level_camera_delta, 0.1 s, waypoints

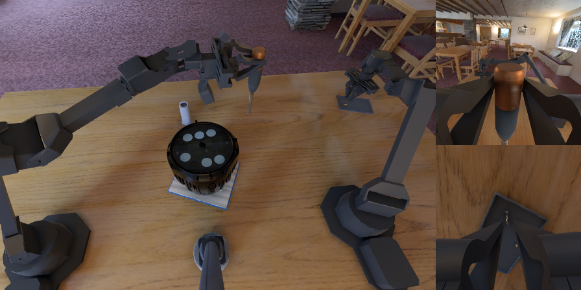R 600 611 714, 1 100 1, -32 -1 95, 13. L 95 258 432, 98 8 16, 16 0 -99, 30. Head -6 54. Camera 659, 0 81 59, 100 0 0

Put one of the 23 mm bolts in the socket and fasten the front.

R502508500500500500501 L500500500500500500496 E503500
